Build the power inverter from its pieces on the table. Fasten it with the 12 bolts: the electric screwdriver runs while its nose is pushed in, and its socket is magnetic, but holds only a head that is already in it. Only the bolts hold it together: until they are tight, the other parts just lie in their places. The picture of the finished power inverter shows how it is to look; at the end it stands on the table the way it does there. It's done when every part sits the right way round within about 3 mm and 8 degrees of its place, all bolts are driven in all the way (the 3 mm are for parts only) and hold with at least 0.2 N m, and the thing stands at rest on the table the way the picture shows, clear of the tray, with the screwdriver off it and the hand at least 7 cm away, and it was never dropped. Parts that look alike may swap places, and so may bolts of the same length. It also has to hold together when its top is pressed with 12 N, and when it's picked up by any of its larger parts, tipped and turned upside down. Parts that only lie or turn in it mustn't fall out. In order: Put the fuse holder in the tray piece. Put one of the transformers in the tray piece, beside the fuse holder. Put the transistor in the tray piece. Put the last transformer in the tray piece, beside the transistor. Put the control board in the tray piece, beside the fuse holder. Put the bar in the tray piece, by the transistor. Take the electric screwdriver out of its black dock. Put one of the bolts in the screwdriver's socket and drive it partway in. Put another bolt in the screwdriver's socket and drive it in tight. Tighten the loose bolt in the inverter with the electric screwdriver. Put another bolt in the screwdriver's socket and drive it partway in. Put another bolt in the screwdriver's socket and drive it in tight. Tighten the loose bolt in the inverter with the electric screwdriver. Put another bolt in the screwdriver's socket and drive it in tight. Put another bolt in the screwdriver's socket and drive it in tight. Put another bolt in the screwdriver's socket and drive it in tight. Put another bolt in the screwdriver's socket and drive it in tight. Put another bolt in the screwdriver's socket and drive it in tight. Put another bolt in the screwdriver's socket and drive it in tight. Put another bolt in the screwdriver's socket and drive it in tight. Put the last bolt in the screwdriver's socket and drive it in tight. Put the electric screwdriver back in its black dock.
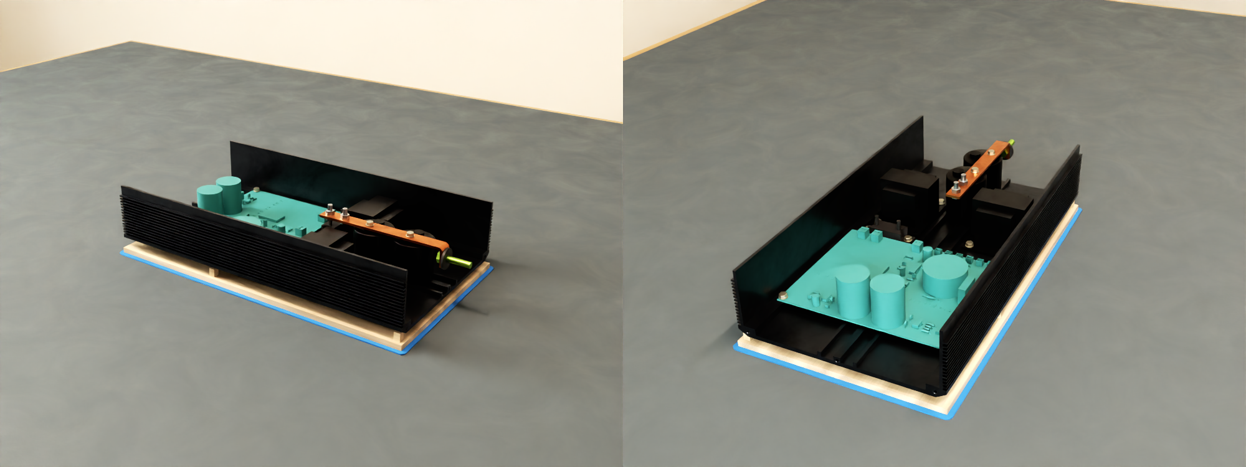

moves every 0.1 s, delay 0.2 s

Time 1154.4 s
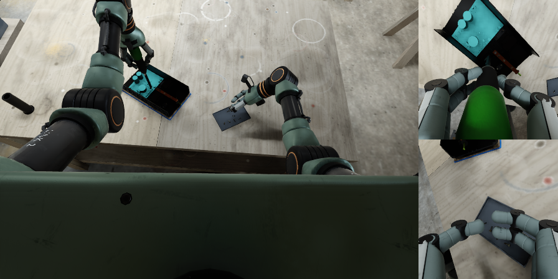C569 R524687362437577505547533582009t500487629i512512631m488513631e561621282 L437653386498600499599502511020t500519645i512484646m488481646e440601306

hold
hold
hold
hold
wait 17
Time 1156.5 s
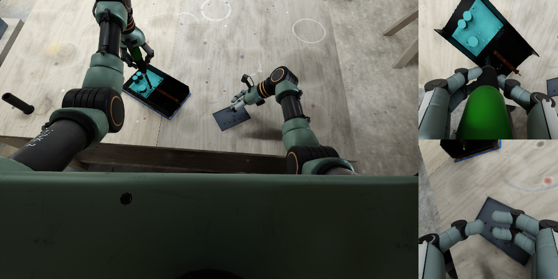C569 R524687362437577505547533582009t500487629i512512631m488513631e561621282 L437653386498600499599502511020t500519645i512484646m488481646e440601306

hold
hold
hold
hold
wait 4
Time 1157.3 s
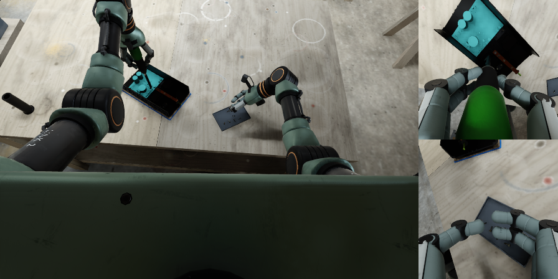C569 R524687362437577505547533582009t500487629i512512631m488513631e561621282 L437653386498600499599502511020t500519645i512484646m488481646e440601306

hold
hold
hold
hold
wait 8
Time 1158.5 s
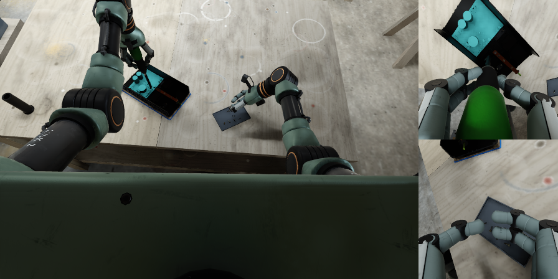C569 R524687362437577505547533582009t500487629i512512631m488513631e561621282 L437653386498600499599502511020t500519645i512484646m488481646e440601306

hold
hold
hold
hold
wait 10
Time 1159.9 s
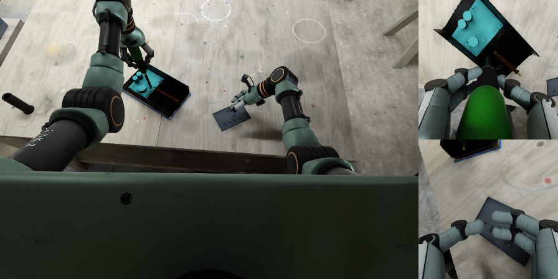C569 R524687362437577505547533582009t500487629i512512631m488513631e561621282 L437653386498600499599502511020t500519645i512484646m488481646e440601306

hold
hold
hold
hold
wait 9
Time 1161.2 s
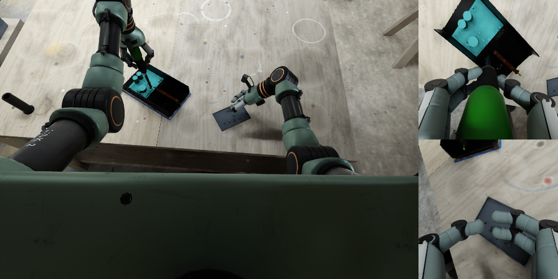C569 R524687362437577505547533582009t500487629i512512631m488513631e561621282 L437653386498600499599502511020t500519645i512484646m488481646e440601306

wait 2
L500500498
L500504498
L500511499
L500516500
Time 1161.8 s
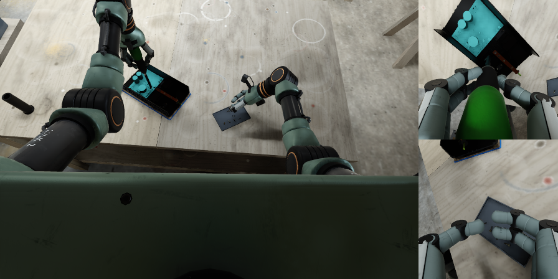C569 R524687362437577505547533582009t500487629i512512631m488513631e561621282 L437653386498600499599502511020t500519645i512484646m488481646e440601306

L500519501
L500518501
L500515500
L500511499
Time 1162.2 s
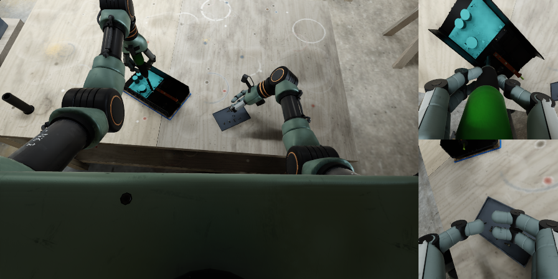C569 R524687362437577505547533582009t500487629i512512631m488513631e561621282 L437662387498600499599502511020t500519645i512484646m488481646e440600307

L501507498
L501503498t500469484
hold
hold
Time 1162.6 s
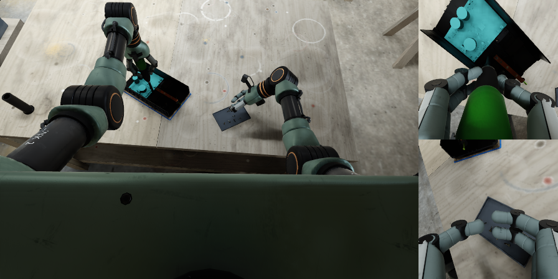C569 R524687362437577505547533582009t500487629i512512631m488513631e561621282 L437667387498600499599502511020t500519645i512484646m488481646e440600307

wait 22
L500498498
hold
L501499498
L501500498
hold
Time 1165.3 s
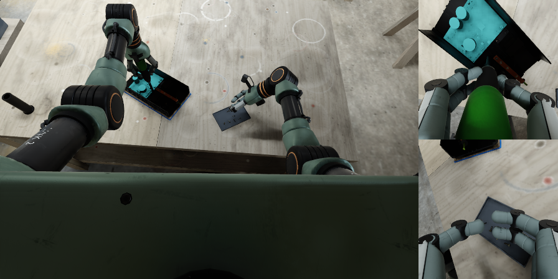C569 R524687362437577505547533582009t500487629i512512631m488513631e561621282 L437667387498600499599502511020t500519645i512484646m488481646e440600307

L500499498
L500499498
hold
hold
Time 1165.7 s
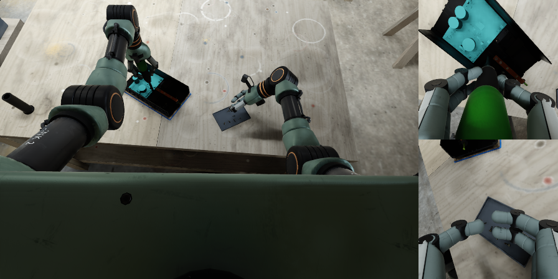C569 R524687362437577505547533582009t500487629i512512631m488513631e561621282 L437668387498600499599502511020t500519645i512484646m488481646e440600307

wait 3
L500499498
L500501498
L500502498
L500503498
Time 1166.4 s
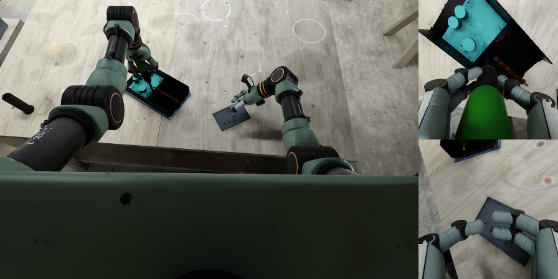C569 R524687362437577505547533582009t500487629i512512631m488513631e561621282 L437669387498600499599502511020t500519645i512484646m488481646e440599307

L500504497
L500504497
hold
hold
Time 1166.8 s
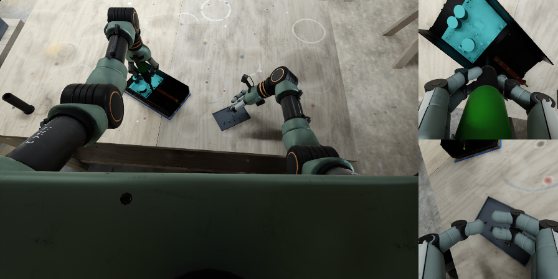C569 R524687363437577505547533582009t500487629i512512631m488513631e561621282 L437670387498600500599502511020t500519645i512484646m488481646e439599308

L500504497
L500504496
hold
hold
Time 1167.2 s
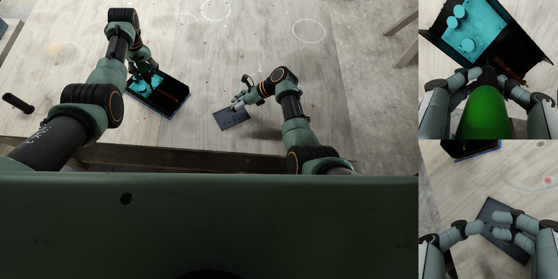C569 R524687363437577505547533582009t500487629i512512631m488513631e561621282 L437670387498600500599502511020t500519645i512484646m488481646e440599308

L500504497
hold
L500504497
hold
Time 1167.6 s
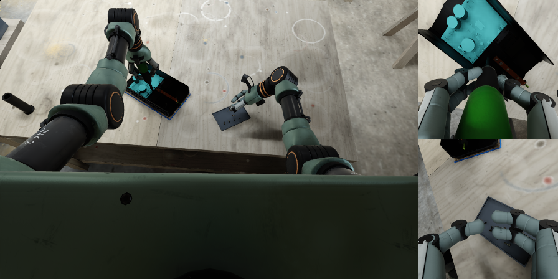C569 R524687363437577505547533582009t500487629i512512631m488513631e561621282 L437670387498600500599502511020t500519645i512484646m488481646e440599308

hold
L500504497
hold
L500504496
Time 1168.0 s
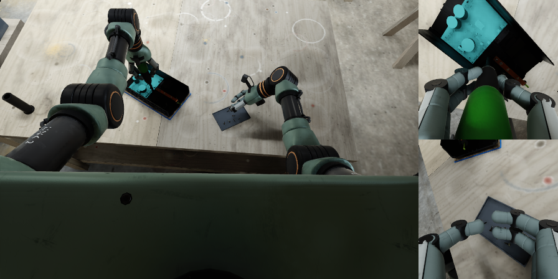C569 R524687363437577505547533582009t500487629i512512631m488513631e561621282 L437670387498600500599502511020t500519645i512484646m488481646e440599308

hold
hold
L500504497
hold
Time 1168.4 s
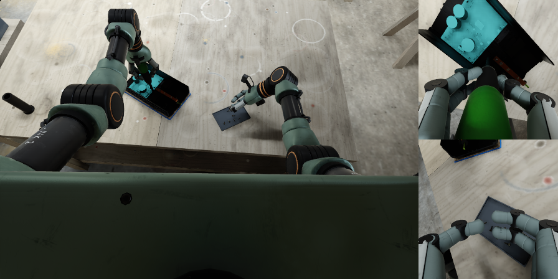C569 R524687363437577505547533582009t500487629i512512631m488513631e561621282 L437671387498600500599502511020t500519645i512484646m488481646e440599308

L500504497i500524489
hold
hold
L500504496
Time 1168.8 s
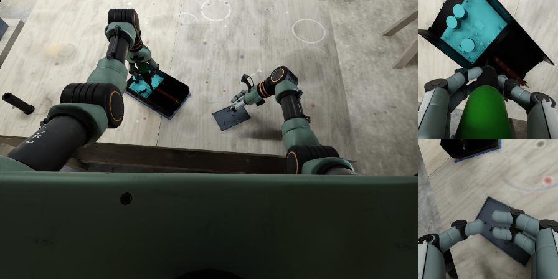C569 R524687363437577505547533582009t500487629i512512631m488513631e561621282 L437671387498600500599502511020t500519645i512484646m488481646e440599308

hold
hold
L500504497
L500505497
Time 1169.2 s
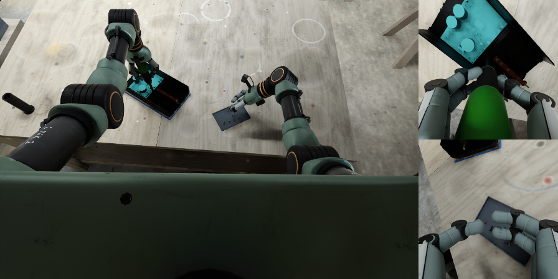C569 R524687363437577505547533582009t500487629i512512631m488513631e561621282 L437671387498600500599502511020t500519645i512484646m488481646e440599308

hold
hold
hold
Lm500527487
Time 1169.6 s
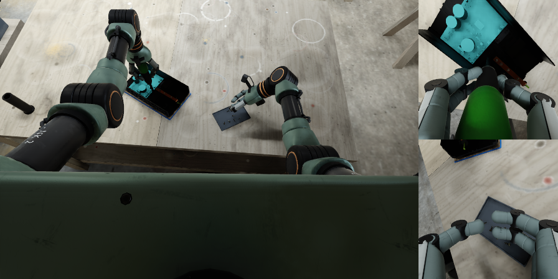C569 R524687363437577505547533582009t500487629i512512631m488513631e561621282 L437671387498600500599502511020t500519645i512484646m488481646e440599308

hold
hold
hold
hold
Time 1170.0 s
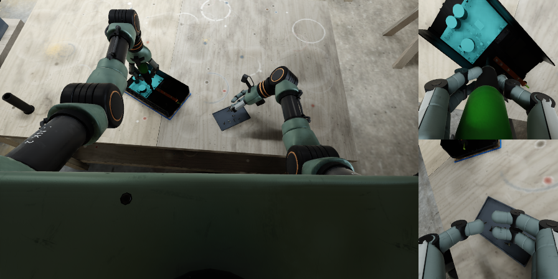C569 R524687363437577505547533582009t500487629i512512631m488513631e561621282 L437671387498600500599502511020t500519645i512484646m488481646e440599308

hold
L500505497
Li500525489
hold
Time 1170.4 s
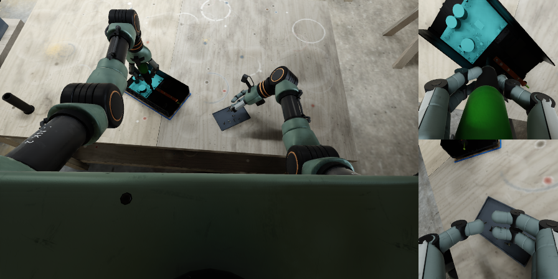C569 R524687363437577505547533582009t500487629i512512631m488513631e561621282 L437671387498600500599502511020t500519645i512483646m488482646e440599309

hold
hold
hold
hold
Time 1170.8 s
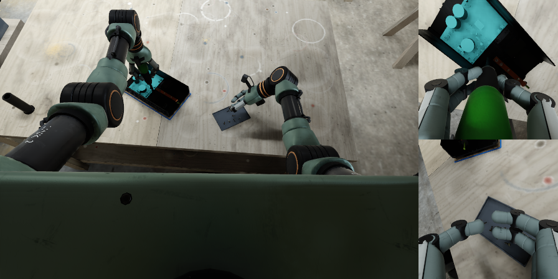C569 R524687363437577505547533582009t500487629i512512631m488513631e561621282 L437671388498600500599502511020t500519645i512484646m488481646e440598309

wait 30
R501500499501499499500t500501500i500499500
R506501497504495497500t500503499i500498499m500498499 L500502497
R513503495507489493500t500506497i500496498m500496498 L500500497
R521507493512481488500t500508496i500494497m500494497 L500497497
R528509491516475485500t500506497 L500491498
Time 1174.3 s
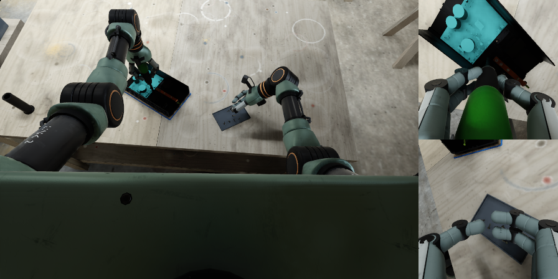C569 R527688362441580504541526587004t500489628i512511630m488511630e561621281 L437671387498600500599502511020t500519645i512484646m488481646e440599308

R533511489517470483500t500496503i500502502m500501502 L500482499
R537511488517467481500 L501471499
R538510487515465480500t500495503 L505468495501500498500
R537510487513464479500 L512472490502499494500
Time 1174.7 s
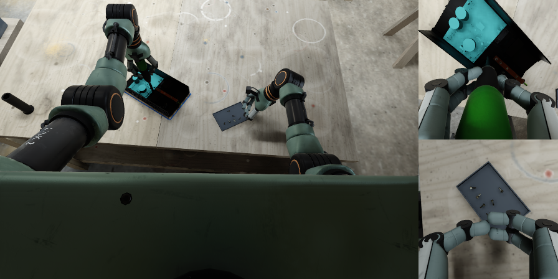C569 R542693357461592504502496600002t500490629i512509630m488509630e564624276 L437664387498600500599502511020t500519645i512484646m488481646e440600306

R537512487511463479500m500501500 L521483484503498489500
R535512488508463480500 L530494478504498485500
R531510489505467482500 L536501473505497481500
R526508491503474485500 L539504472505496479500
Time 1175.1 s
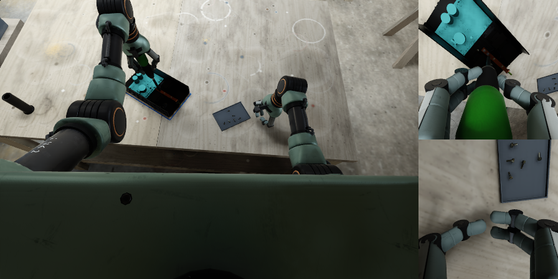C569 R558699353487599506447488584004t500489629i512511631m488510631e564626270 L446657381513599505598487513020t500519645i512484646m488481646e440609299

R519505493502482490500 L540506471505495477500
R511502496501490494500 L541506471504494476500
R504501498500496497500 L540507472503494477500
R500500499500499499500 L540507474502493477500
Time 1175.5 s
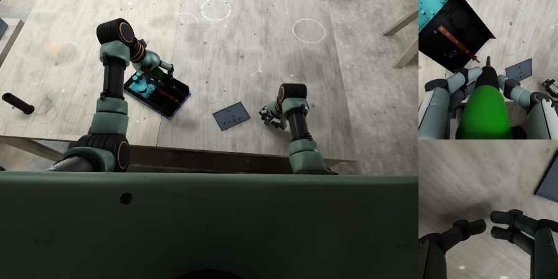C569 R567701350501600508424496565005t500489629i512511631m488510631e565627268 L464660370543589514588455517020t500519645i512484646m488481646e439621282

L541508473501492476500
L540507473501492477500
L535507474501492479500
L529505479500493483500
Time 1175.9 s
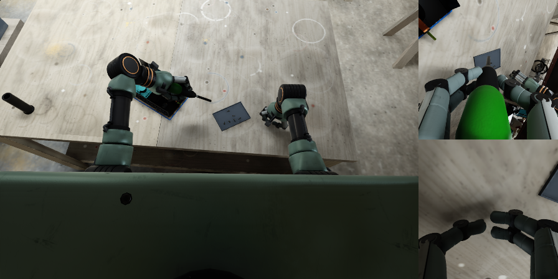C569 R567702350502600507423497564005t500489629i512511631m488510631e564627268 L482663359568569523565428525020t500519645i512484646m488481646e442628266

L519504485500496488500
L511501492500498493500
hold
hold
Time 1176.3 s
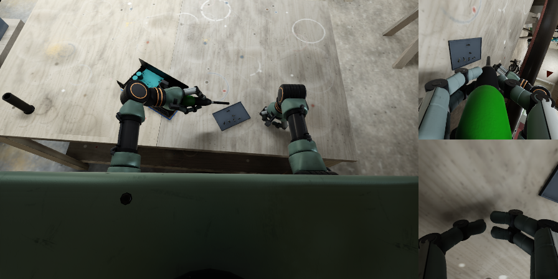C569 R567702351502600507423497564005t500489629i512511631m488510631e564627268 L492665353578555528548417529020t500519645i512484646m488481646e445630257

hold
hold
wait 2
Li500525488 B500502500
B501510500
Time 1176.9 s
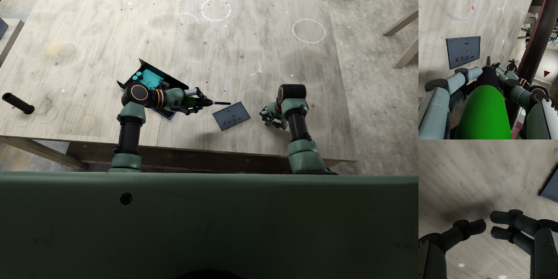C569 R567702351502600508423497564005t500489629i512511631m488510631e564627268 L492665353579555528548417529020t500519645i512484646m488481646e445630256

B503523500
B504537500
B505549500
B506556501
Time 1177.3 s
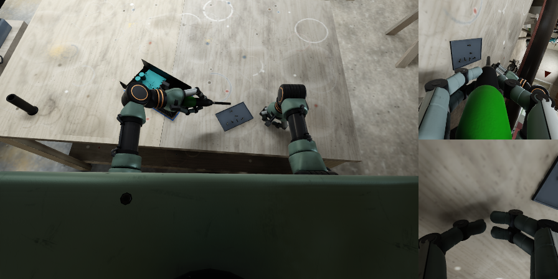C569 R565702351501600508423496564005t500489629i512511631m488510631e561627268 L490665353578556528548417529020t500519645i512484646m488481646e442630257

B507560501
B507559500
B506554500
B505544501
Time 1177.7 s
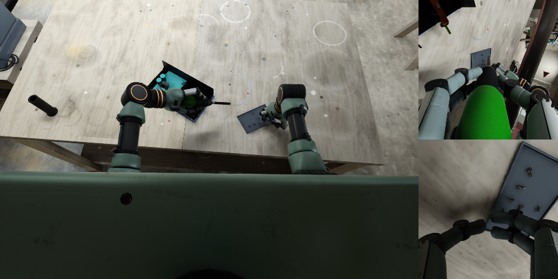C569 R567701351502600507423497564005t500489629i512511631m488510631e565627268 L492665353579555528548417529020t500519645i512484646m488481646e446630256

B504532501
B502517500
hold
hold
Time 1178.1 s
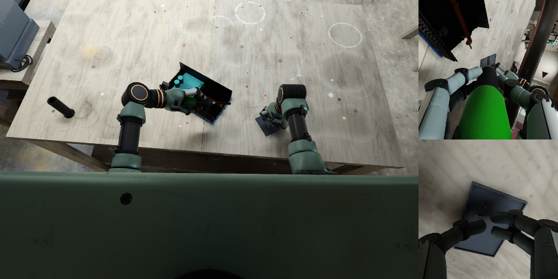C569 R568701350503600507423497564005t500489629i512511631m488510631e567627268 L493665353579555528547417529020t500519645i512484646m488481646e448630256

hold
hold
hold
hold
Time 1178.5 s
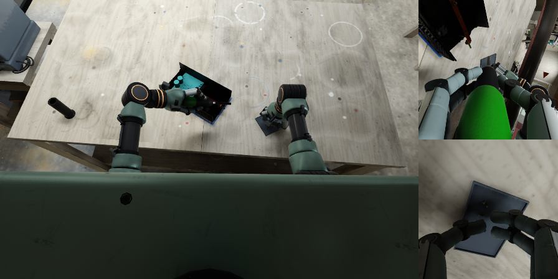C569 R566702351502600507423497564005t500489629i512511631m488510631e563627268 L492665353578555528548417529020t500519645i512484646m488481646e444630256

hold
hold
hold
hold
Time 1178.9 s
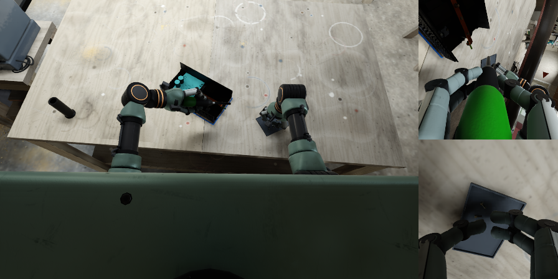C569 R567702351502600507423497564005t500489629i512511631m488510631e565627268 L492665353579555528548417529020t500519645i512484646m488481646e446630256

hold
hold
hold
hold
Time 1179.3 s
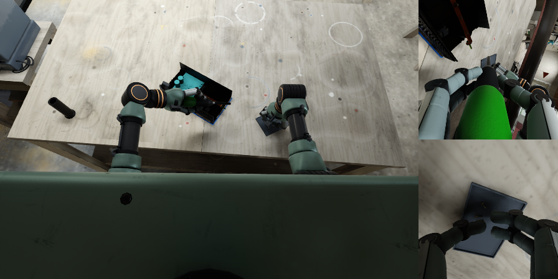C569 R567702351502600507423497564005t500489629i512511631m488510631e564627268 L492665353579555528548417529020t500519645i512484646m488481646e446630256

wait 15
Lm500527488
hold
hold
hold
hold
hold
hold
hold
hold
hold
hold
hold
R500502498
R500505497
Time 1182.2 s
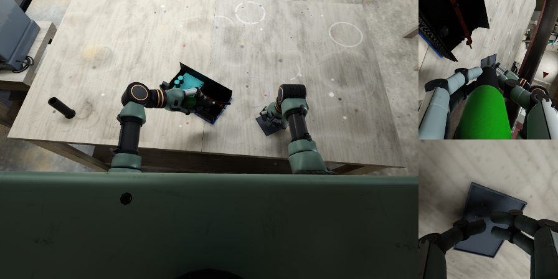C569 R567702351502600507423497564005t500489629i512511631m488510631e564627268 L492665353579555528548417529020t500519645i512484646m488481646e445630256

R500510496501499501500
R500513496
R500514496
R500511498
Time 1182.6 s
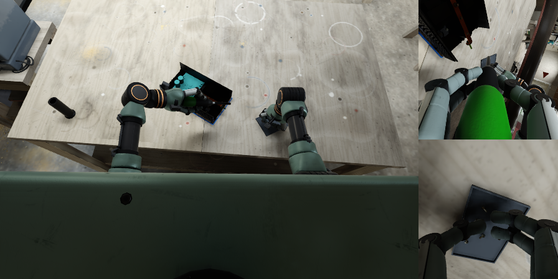C569 R567706349501600508423496564005t500489629i512511631m488510631e565627268 L492665353579555528548417529020t500519645i512484646m488481646e446630256

R500506499
R500503499
R500500498500500501500
R500499498
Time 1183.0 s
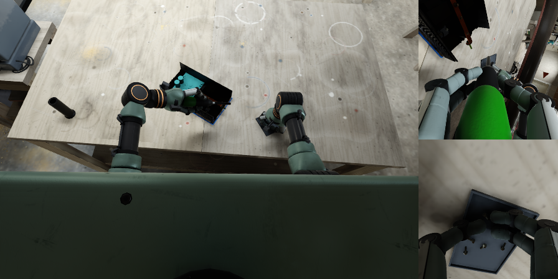C569 R567710349501600508423496564005t500489629i512511631m488510631e564627269 L492665353579555528548417529020t500519645i512484646m488481646e446630256

R500499499
hold
hold
hold
R499499500
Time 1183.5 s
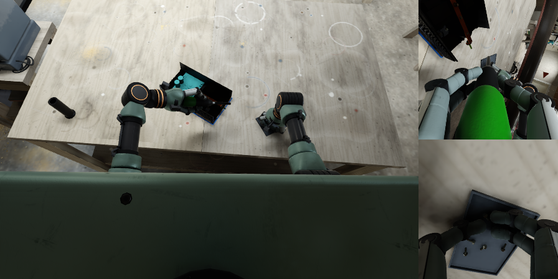C569 R567710349500600508423495564005t500489629i512511631m488510631e565627269 L492665353579555528548417529020t500519645i512484646m488481646e446630256

hold
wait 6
R500500499
R500502499
R500502499
